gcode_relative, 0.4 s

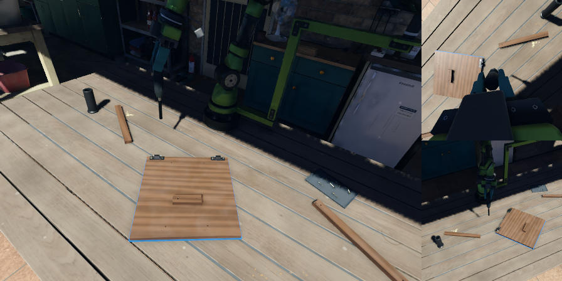R 300 -84 321, 30 -20 -93, -55 -83 0, 29. Camera 792 431 593, -67 -40 -62, -57 82 8

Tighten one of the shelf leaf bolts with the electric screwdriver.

G91 G1 X-19.6 Y84.7 Z-8.3 A-0.1 B-0.1 C11.2 S1.2
